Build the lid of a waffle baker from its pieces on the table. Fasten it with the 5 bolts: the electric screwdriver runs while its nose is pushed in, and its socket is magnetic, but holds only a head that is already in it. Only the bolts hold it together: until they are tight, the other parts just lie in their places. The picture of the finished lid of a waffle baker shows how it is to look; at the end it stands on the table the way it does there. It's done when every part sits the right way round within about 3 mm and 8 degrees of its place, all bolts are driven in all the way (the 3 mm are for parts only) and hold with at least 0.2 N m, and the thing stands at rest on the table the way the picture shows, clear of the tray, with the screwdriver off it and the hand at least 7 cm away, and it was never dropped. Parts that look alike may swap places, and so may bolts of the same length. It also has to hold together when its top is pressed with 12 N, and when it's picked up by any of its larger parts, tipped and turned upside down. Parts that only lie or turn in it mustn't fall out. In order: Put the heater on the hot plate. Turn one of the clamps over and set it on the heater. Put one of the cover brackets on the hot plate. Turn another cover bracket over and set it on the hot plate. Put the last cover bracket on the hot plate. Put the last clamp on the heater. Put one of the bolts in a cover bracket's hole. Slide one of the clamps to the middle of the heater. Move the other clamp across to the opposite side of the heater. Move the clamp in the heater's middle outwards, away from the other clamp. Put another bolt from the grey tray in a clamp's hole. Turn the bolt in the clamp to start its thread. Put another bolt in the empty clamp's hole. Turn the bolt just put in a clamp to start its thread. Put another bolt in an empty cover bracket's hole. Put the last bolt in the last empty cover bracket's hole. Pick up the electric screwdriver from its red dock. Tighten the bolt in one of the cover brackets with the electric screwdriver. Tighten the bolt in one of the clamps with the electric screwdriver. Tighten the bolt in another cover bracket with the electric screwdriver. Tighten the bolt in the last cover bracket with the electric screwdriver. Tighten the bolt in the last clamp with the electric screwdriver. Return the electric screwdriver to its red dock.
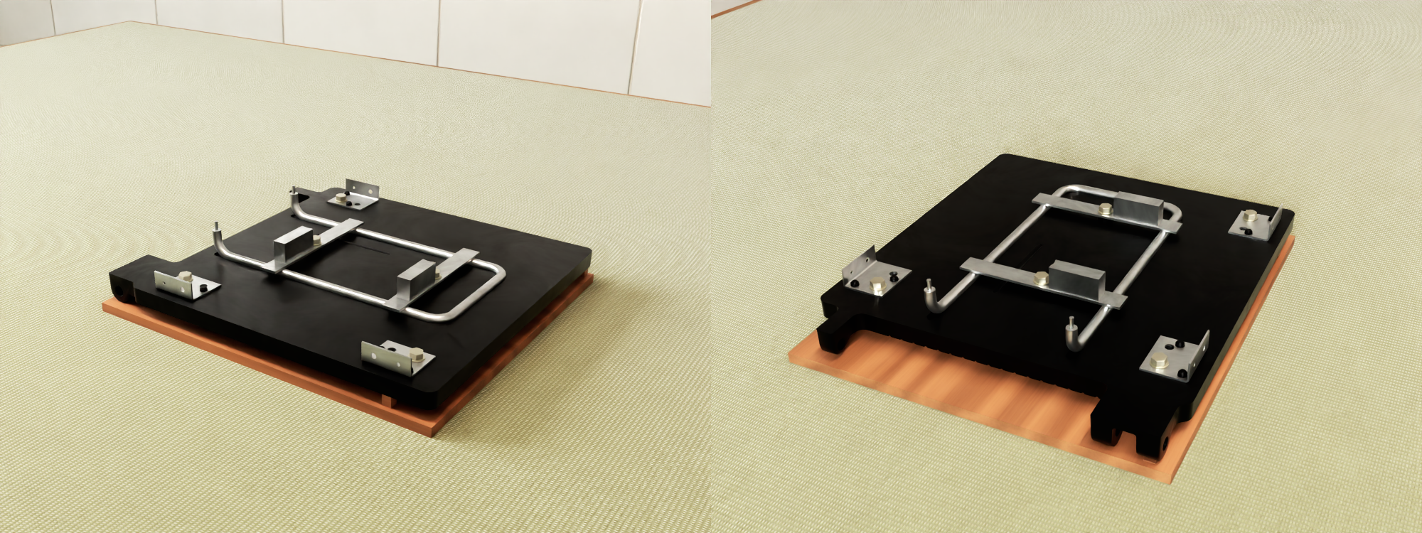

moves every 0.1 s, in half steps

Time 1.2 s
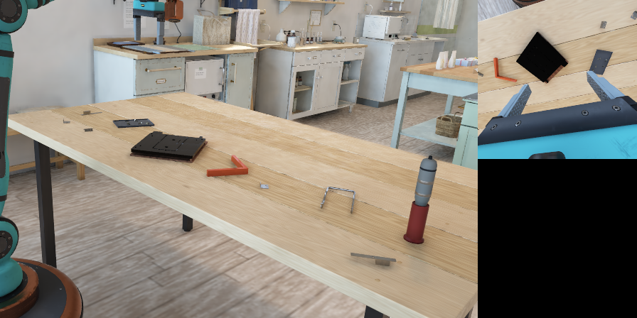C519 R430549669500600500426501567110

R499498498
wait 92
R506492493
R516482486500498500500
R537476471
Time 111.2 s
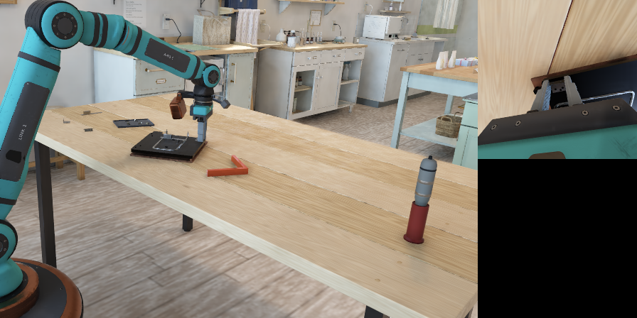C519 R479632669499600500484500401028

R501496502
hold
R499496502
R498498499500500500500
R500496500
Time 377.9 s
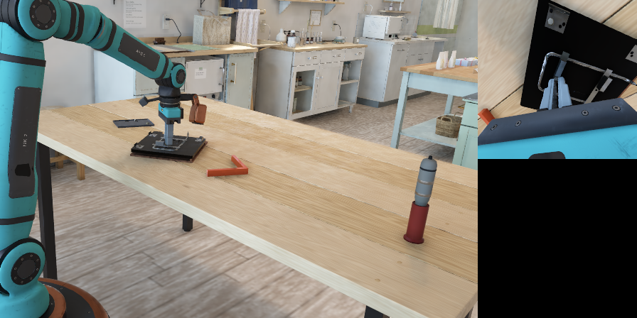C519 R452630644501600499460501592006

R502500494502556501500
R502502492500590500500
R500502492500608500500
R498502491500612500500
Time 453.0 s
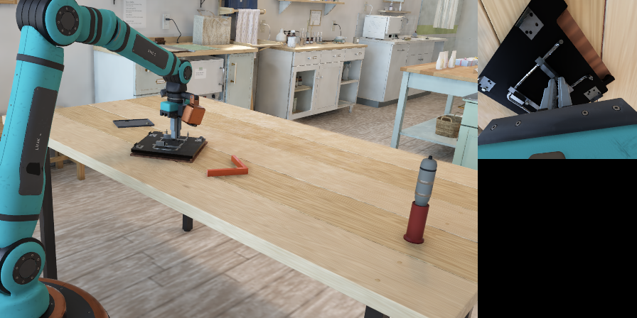C519 R456630664500600500564500577006

hold
R500498500500502500508
hold
hold
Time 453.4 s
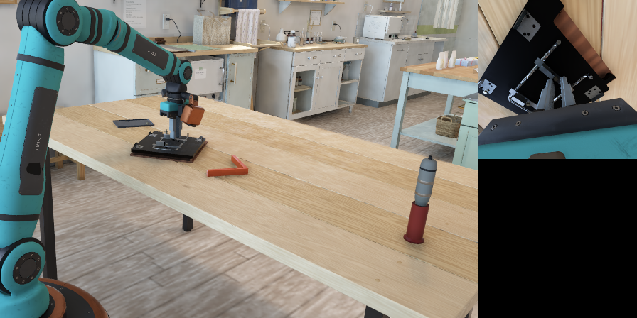C519 R456630664500600499565500576014

hold
R501498498500488500500
R502496499500454500500
R504496501500418500500
R503496503500394500500
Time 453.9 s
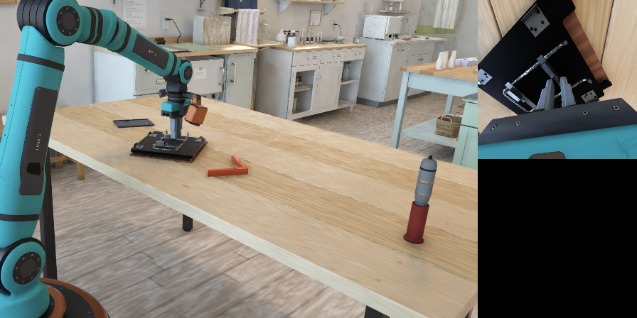C519 R456630664500600499553500585014

R501496504500386500500
R498498506500386500500
R498498506502398501500
R499498502502432501500
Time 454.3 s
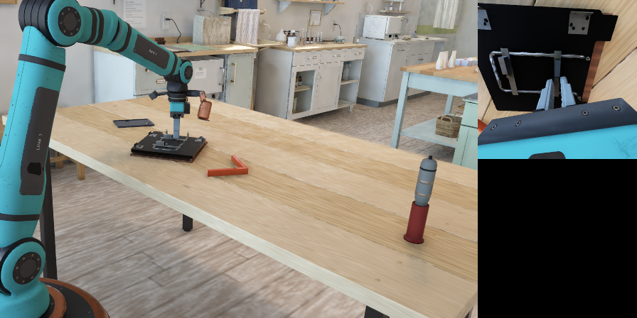C519 R456630666501600499480501598014

R500498500500468500493
R499496498500492500500
R499498498500500500497
hold
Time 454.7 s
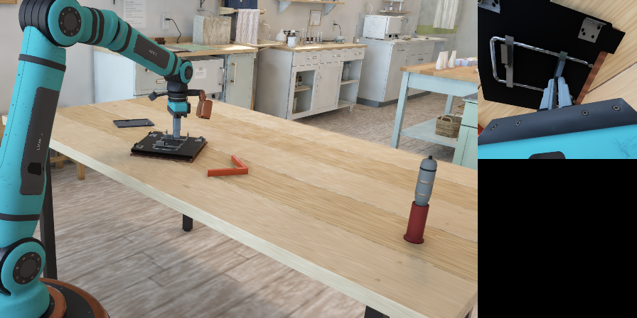C519 R456630666501600499466501594006

hold
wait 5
R499498498500504500500
R499498496500534500500
R498500493500572500500
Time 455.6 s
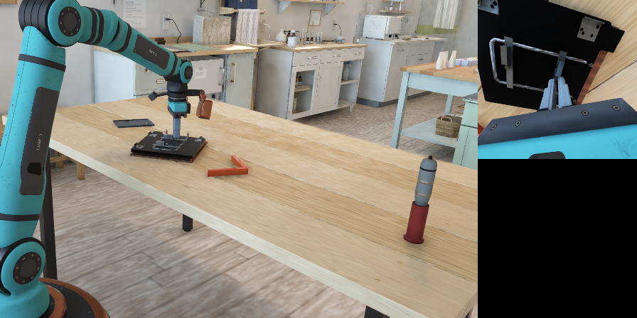C519 R456630666501600500472500596006

R498500491499602502500
R498502491499612502500
R496500491499614502500
R496500491500610500500
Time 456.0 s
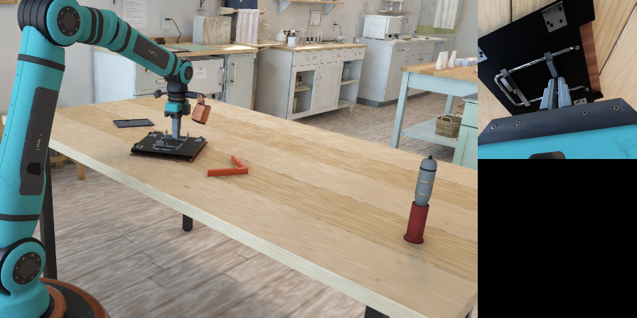C519 R456630664500600500535500594006

R495498495500580500500
R497498497500542500500
hold
R498498499500500500508
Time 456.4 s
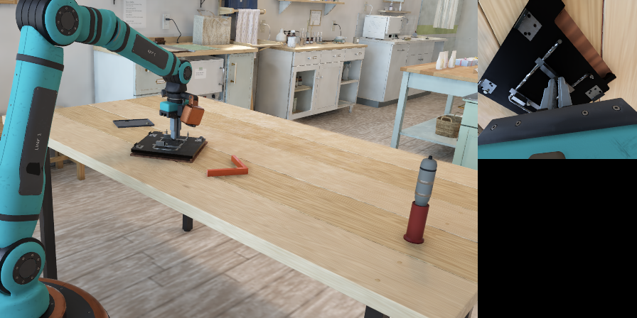C519 R456630664500600500565500576006

hold
hold
hold
R501496498500496500500
